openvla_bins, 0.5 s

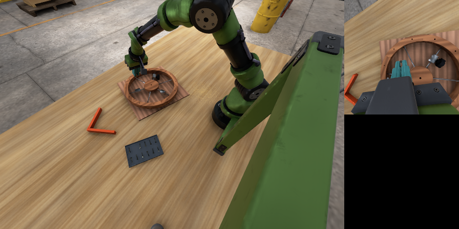R -196 -226 664, -31 29 91, 78 -46 41, 6. Camera 534, 0 -55 -83

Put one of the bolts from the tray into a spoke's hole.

123 94 178 159 109 134 10
